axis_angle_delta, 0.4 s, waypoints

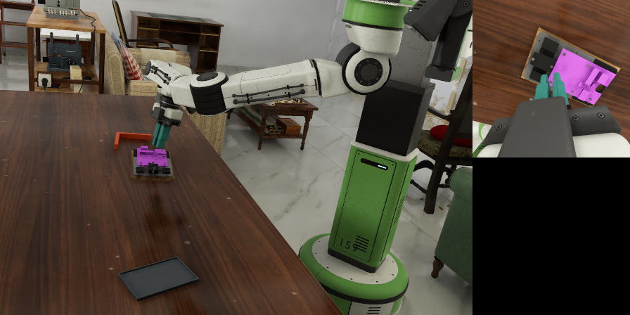R 371 -591 100, 24 -4 -97, -14 -99 0, 10. Base. Camera 1428 366 629, -79 -49 -36, -57 81 13

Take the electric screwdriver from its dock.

position: 0.0 0.0 16.2; rotation: 0.94 -0.33 -0.10 0.1
base: 0.0 0.0 0.0
